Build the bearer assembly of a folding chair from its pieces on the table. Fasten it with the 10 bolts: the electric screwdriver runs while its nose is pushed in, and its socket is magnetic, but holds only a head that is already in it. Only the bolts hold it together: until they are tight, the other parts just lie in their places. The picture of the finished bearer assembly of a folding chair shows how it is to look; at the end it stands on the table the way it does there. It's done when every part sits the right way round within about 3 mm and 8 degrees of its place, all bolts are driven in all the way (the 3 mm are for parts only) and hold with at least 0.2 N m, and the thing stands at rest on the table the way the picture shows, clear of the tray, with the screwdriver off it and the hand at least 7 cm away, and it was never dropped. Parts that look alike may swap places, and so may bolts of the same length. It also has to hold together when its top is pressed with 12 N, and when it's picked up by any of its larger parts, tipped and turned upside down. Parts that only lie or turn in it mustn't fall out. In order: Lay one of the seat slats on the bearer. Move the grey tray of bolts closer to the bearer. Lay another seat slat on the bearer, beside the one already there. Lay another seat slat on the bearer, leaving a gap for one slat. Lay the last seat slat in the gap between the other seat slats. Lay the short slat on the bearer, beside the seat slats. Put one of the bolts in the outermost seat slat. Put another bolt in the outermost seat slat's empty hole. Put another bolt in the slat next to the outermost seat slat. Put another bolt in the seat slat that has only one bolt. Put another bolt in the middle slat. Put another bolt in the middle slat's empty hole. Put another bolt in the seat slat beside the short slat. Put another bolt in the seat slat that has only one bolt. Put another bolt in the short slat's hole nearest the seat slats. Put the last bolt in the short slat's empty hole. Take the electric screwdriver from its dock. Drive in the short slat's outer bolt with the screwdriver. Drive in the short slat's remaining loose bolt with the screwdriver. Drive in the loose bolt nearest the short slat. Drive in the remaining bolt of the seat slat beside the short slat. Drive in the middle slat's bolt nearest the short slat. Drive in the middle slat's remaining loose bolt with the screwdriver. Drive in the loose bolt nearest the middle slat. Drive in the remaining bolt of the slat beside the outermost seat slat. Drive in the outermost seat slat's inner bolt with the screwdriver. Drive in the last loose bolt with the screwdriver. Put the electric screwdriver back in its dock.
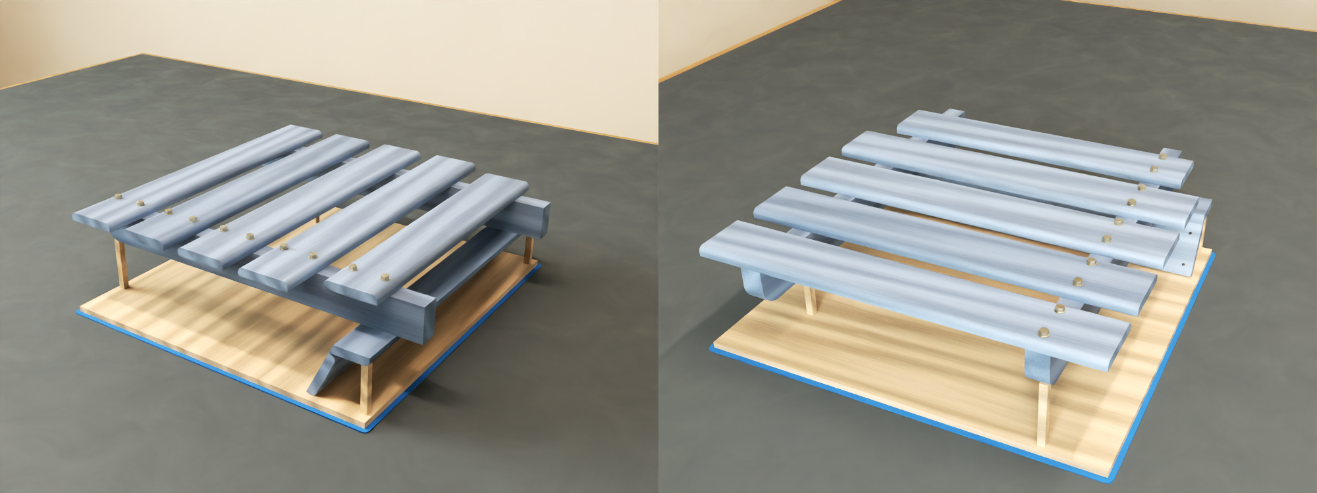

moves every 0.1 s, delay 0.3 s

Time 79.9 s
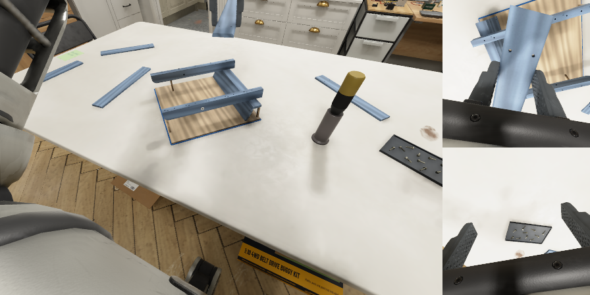C549 R605560272510597523410499543110e622517191 L502540373500600500400500508043e452502324 E525549

L500525501500491500500
L501526501500491500500
L501526500500492500500
L501525499500492500500
L500525499501491500500
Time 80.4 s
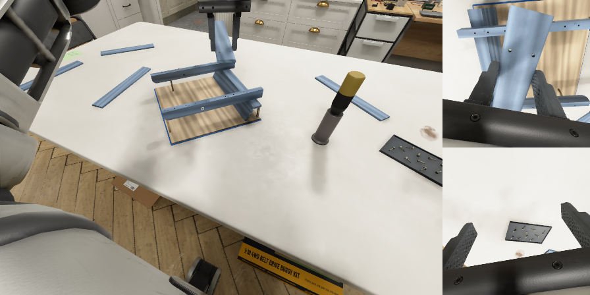C549 R605560272510597523410499543110e622517191 L502554375500600499401500489043e449509326 E525549

L499525500501491500500
L499525500500492500500
L500524500500492500500
L500522500500492500500
L500518500500493500500
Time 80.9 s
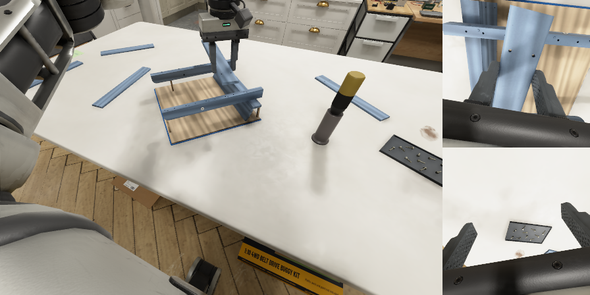C549 R605560272510597523410499543110e622517191 L501567375500600500403500475043e447513327 E525549

L500511500500496500500
hold
hold
hold
hold
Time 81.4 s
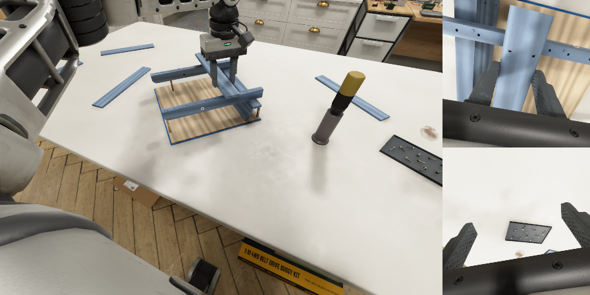C549 R605560272510597523410499543110e622517191 L502576375500600499407500464043e446518328 E525549

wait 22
L501500500
L502503500e501498500
L503507500500499500500
L503509500
L504509500
hold
L501501500
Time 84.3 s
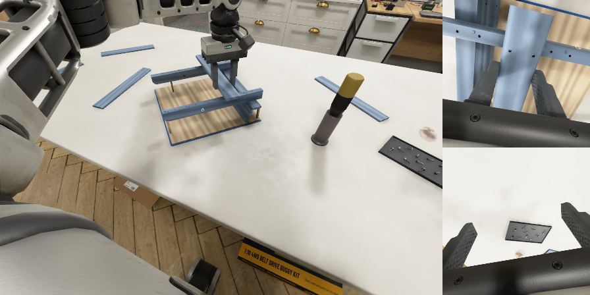C549 R605561272510597523410499543110e622517191 L502578375500600499407500464043e447519328 E525549

hold
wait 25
L500502501
L500504501
L500505500
L500504500
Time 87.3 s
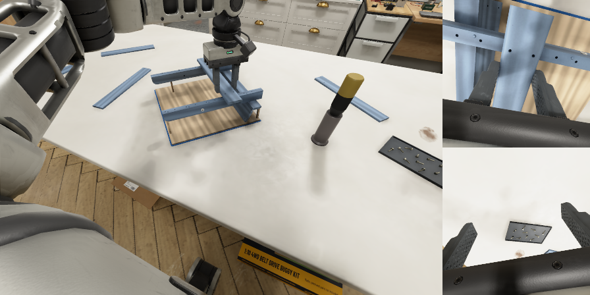C549 R605561272510597523410499543110e622517191 L503580375500600499407500464043e448520329 E525549

L500502500500499500500
L500501500500498500500
L500501500500500500500
L499501500500502500500
L499501500500501500500
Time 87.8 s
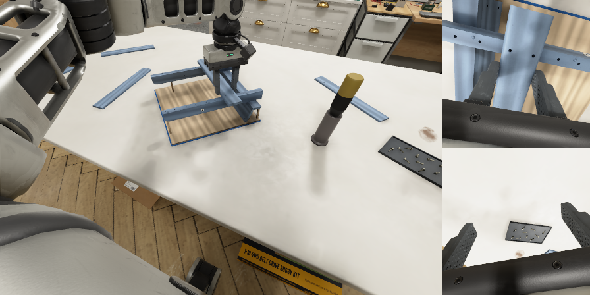C549 R605561272510597523410499543110e622517191 L503582375500600500407500464043e448521329 E525549

L500501500500500500500
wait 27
L500501500500500500514
L500501500500500500504
L500500500
L500494500
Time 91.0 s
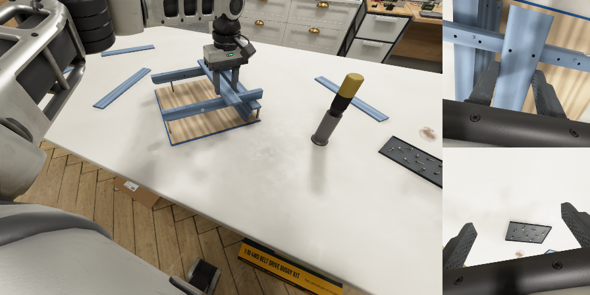C549 R605561272510597523410499543110e622517191 L503582375500600500407500464043e448521329 E525549

L500488500
L500480500
L500477500
L501479500
L501486499
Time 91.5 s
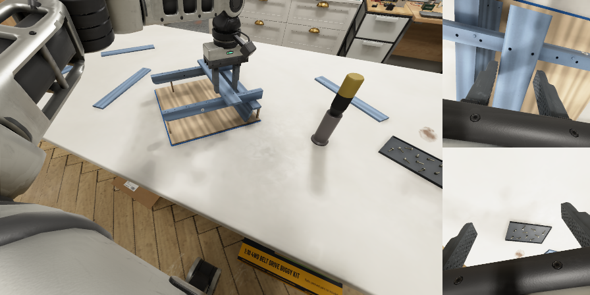C549 R605561272510597523410499543110e622517191 L503580375500600500407500464047e447520329 E525549

L500493499
hold
L500500500
hold
hold
